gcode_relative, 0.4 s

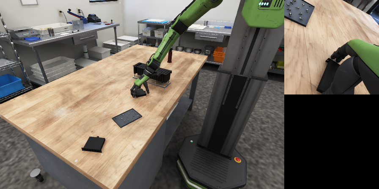R 179 -555 16, 1 2 -100, 81 -59 0, 96, tips 15 -9 124, 23 103 125, 6 103 125, -10 40 66. Base. Camera 974 -66 606, -72 -43 -54, -51 86 0

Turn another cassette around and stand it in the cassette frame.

G91 G1 X0.0 Y0.0 Z0.0 A0.0 B0.0 C0.0 S76.6
M100 (thumb) 0.0 12.0 0.0
M100 (index) -0.1 -12.0 -0.3
M100 (middle) 0.0 -12.1 0.0
